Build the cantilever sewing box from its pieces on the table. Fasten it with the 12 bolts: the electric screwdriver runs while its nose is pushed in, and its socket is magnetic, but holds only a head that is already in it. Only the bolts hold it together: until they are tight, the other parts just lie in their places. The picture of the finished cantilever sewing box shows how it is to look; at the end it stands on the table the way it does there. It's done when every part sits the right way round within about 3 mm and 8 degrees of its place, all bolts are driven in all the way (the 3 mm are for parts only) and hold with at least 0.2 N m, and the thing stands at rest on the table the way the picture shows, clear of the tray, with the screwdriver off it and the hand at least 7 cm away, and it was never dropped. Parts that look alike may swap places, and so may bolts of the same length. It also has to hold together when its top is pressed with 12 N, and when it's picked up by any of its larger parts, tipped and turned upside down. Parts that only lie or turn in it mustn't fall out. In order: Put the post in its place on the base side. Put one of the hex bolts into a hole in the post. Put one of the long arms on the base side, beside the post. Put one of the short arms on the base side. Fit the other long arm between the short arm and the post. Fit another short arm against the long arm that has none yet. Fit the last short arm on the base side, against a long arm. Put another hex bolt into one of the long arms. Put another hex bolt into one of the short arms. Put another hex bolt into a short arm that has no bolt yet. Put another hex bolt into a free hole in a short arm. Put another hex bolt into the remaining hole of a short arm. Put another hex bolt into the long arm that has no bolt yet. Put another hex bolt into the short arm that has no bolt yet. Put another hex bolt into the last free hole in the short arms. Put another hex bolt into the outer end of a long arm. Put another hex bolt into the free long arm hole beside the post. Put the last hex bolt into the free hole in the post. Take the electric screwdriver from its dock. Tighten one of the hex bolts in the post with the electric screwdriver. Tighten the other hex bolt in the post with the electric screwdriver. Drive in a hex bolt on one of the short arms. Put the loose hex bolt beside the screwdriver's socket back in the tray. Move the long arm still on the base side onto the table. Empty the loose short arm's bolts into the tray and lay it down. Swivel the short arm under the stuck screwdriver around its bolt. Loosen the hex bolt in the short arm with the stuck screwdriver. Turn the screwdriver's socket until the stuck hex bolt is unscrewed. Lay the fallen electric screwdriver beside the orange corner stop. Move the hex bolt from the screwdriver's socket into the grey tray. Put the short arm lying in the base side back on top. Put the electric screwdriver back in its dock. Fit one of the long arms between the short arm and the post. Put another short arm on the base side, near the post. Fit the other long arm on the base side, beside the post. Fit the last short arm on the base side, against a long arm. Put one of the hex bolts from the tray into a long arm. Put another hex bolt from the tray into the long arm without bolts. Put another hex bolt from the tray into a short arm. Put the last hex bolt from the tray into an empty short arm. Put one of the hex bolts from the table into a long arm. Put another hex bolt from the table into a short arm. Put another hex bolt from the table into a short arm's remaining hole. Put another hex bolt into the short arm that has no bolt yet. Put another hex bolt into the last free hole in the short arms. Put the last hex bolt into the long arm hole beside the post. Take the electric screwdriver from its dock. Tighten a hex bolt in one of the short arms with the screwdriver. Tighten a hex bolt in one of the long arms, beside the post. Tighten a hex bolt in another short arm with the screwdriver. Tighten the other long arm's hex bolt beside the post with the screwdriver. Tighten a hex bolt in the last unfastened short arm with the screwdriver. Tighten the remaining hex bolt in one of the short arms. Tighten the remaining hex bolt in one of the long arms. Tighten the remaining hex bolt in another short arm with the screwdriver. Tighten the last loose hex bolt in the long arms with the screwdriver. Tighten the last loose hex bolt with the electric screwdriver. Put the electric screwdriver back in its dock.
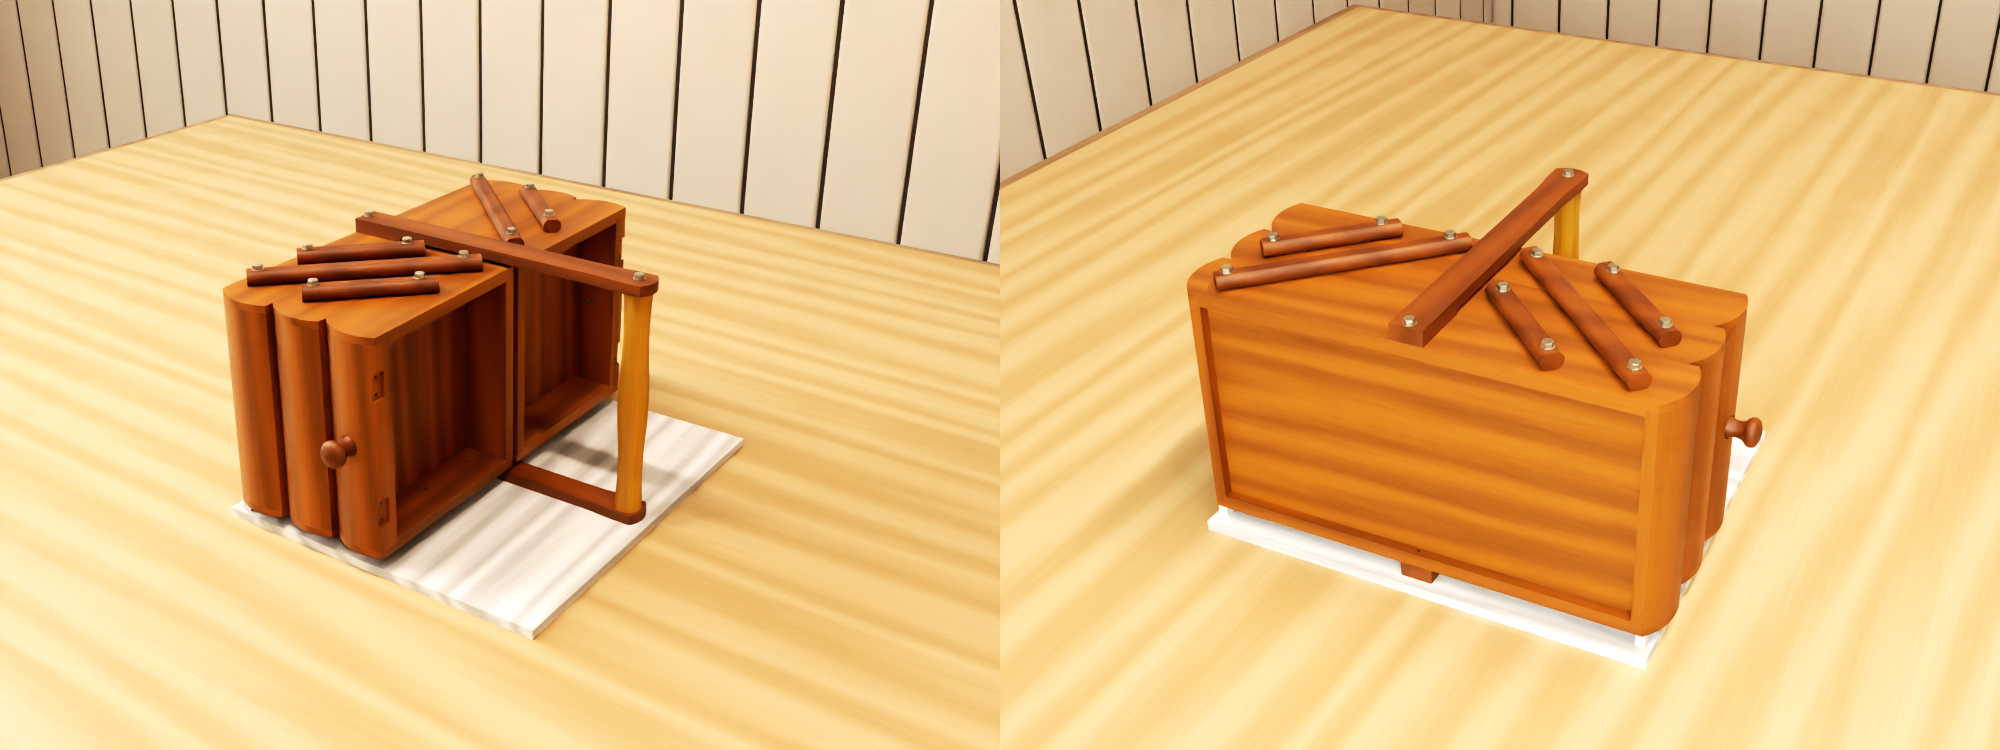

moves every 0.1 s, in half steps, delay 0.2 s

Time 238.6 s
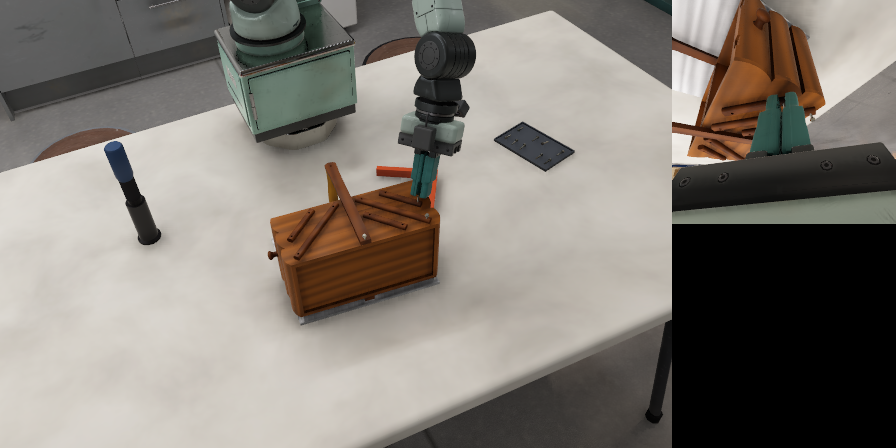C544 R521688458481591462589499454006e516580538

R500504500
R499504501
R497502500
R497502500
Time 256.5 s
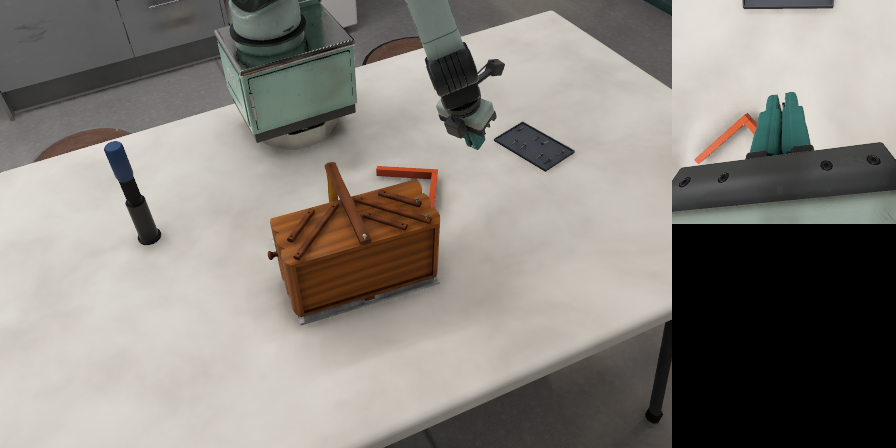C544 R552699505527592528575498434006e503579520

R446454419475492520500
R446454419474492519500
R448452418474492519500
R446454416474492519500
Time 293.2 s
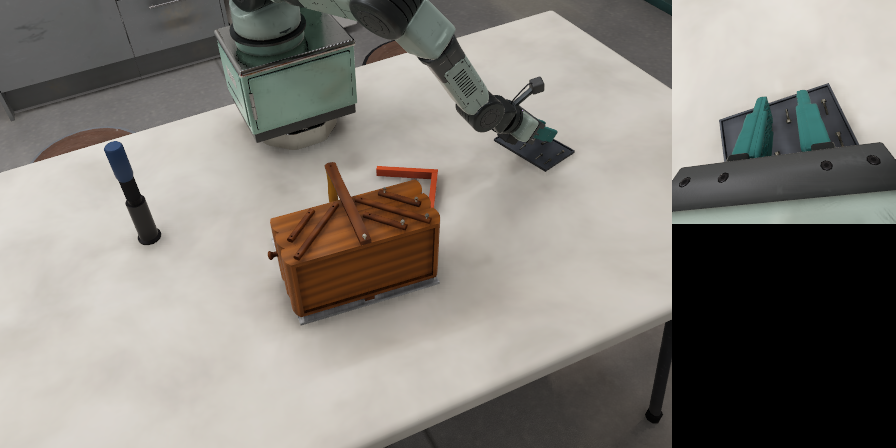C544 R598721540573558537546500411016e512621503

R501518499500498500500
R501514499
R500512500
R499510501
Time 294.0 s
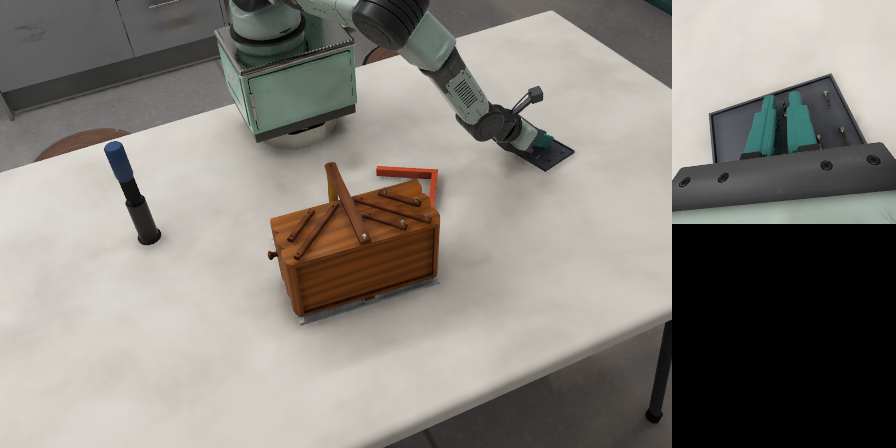C544 R599726540573557538546500411013e512625503

hold
hold
Re512492513
hold
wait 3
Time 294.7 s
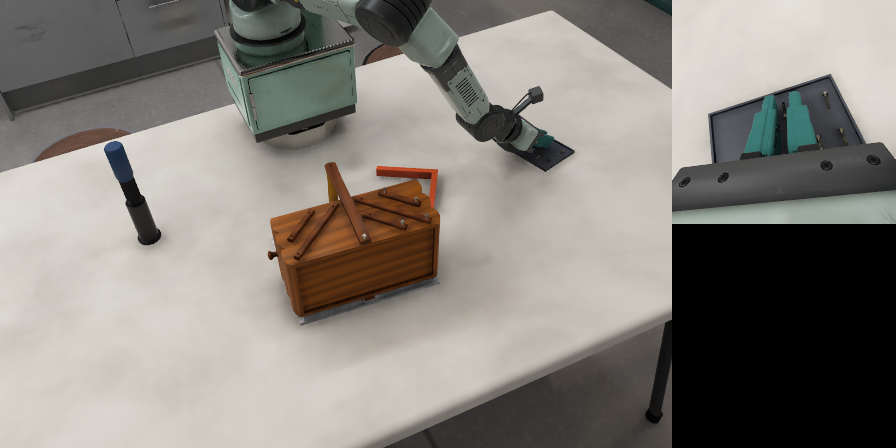C544 R599726540573557538546500411013e514624504

R499504501500500500487
hold
hold
hold
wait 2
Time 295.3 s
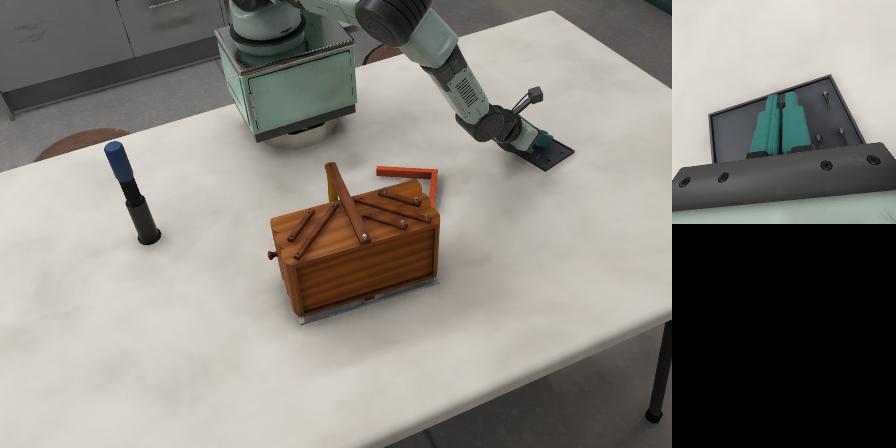C544 R599726540573557538546500411006e514624504

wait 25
R499502499
R497490500500500503500
R496474498
R479462484496496507500
R456460462491492517500
R440458447488490522500
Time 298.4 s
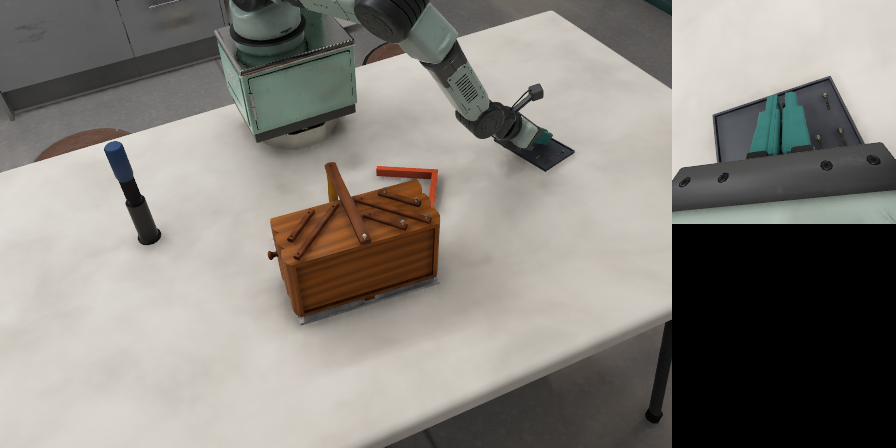C544 R598723539572558538547500411006e512619504

R431458444486490524500
R428458441484490524500
R430460442484488524500
R428460441482488525500
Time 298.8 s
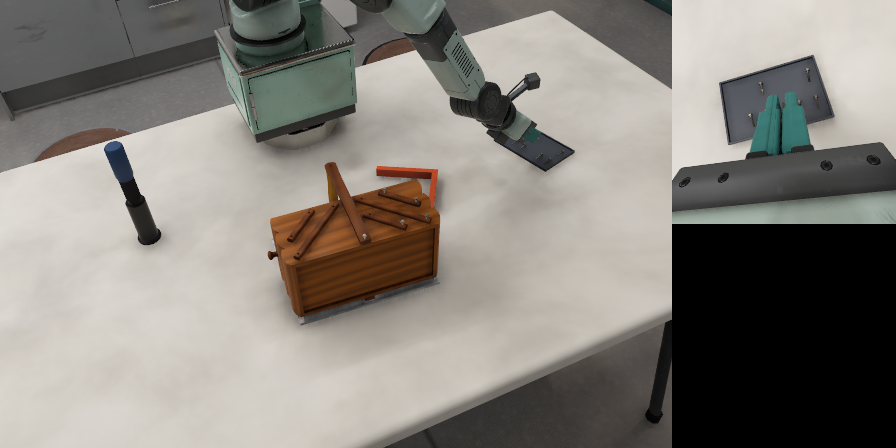C544 R584713527559572536553499415006e506600506

R426458441482488525500
R426458438482488525500
R424456437482488525500
R426458438481488523500
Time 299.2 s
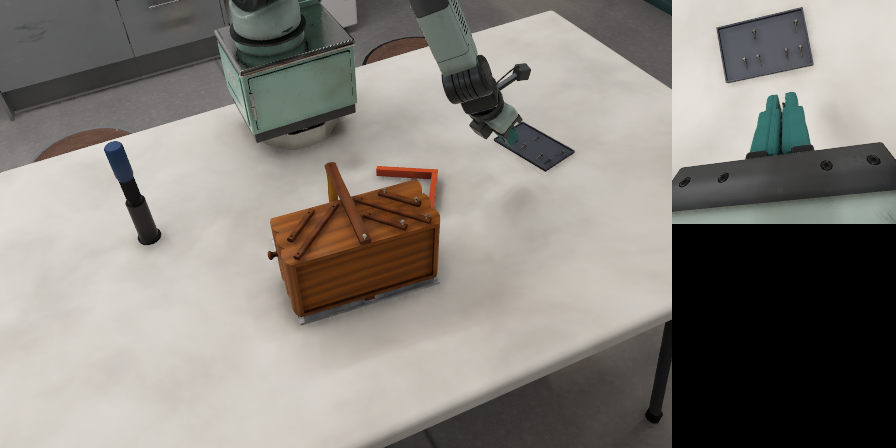C544 R569704514543585529560497420006e506583519

R428458438479488522500
R428458438481488521500
R426456435479488522500
R427456437479488522500
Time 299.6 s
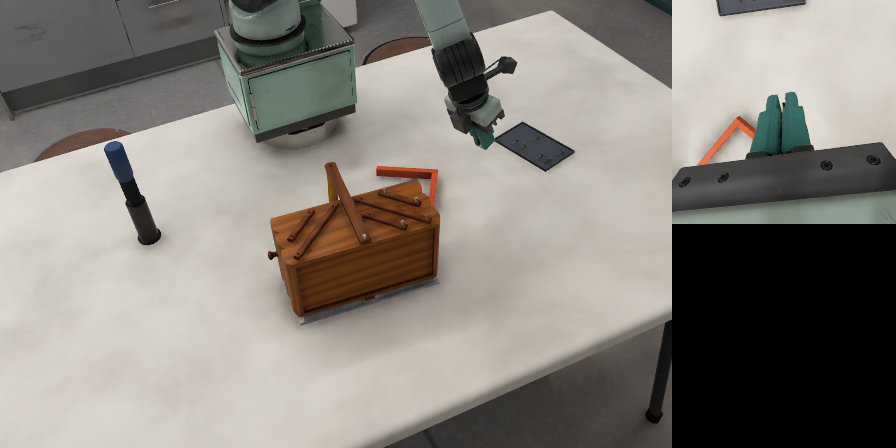C544 R553695500526595519567496426006e504574527

R426454438478488520500
R424454437478488520500
R426454435478488520500
R426460432475488520500
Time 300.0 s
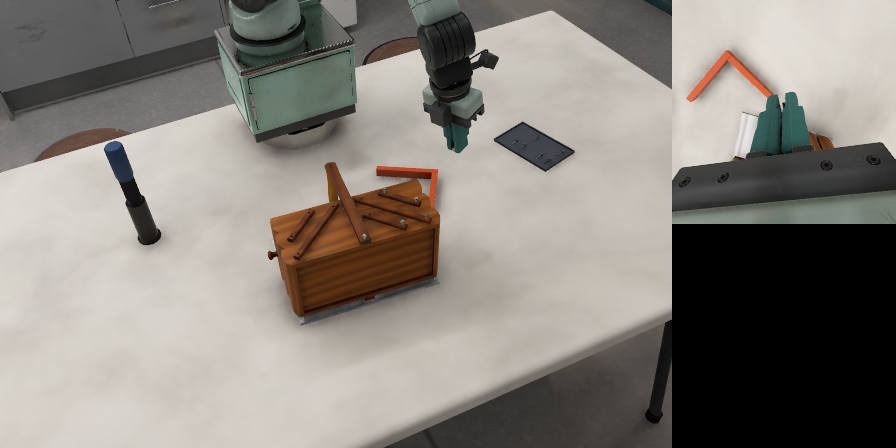C544 R537685486511599505574495433006e501568533

R424470431474486519500
R422482428474486519500
R420492427472486520500
R424504431473488517500
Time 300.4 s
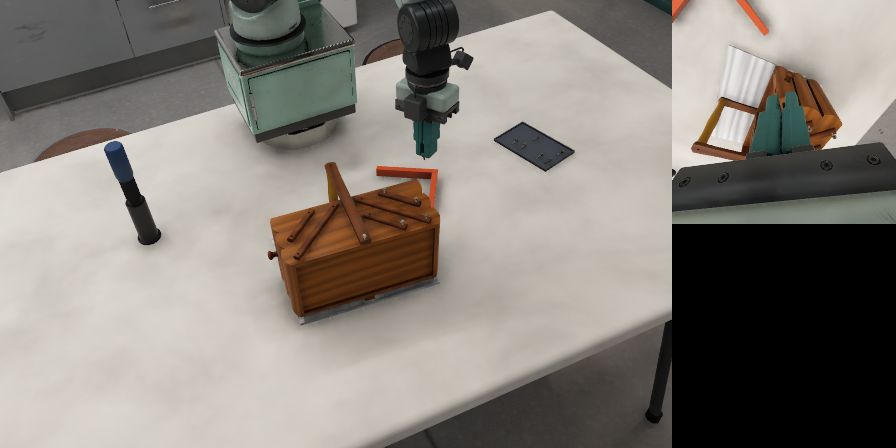C544 R521678471498599487581495442006e499565535

R427510434474488516500
R438514443478490512500
R453518456483492508500
R475520474489494505500
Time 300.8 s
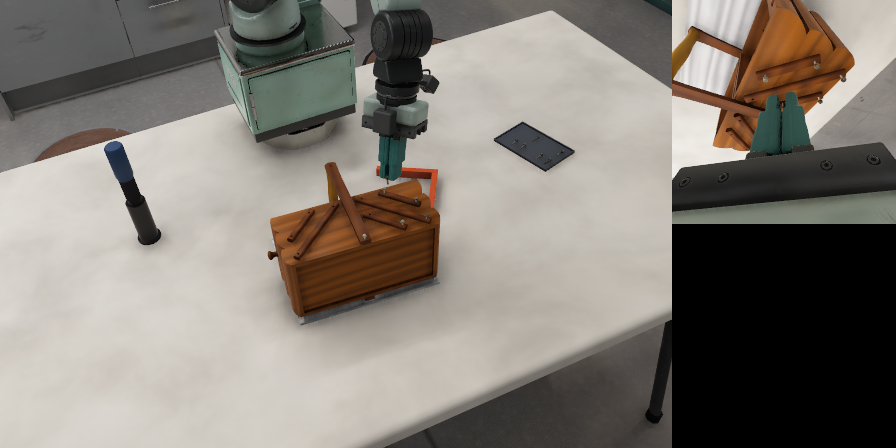C544 R505678456488594468587494451006e501568533

R490522490
R499514499
hold
hold
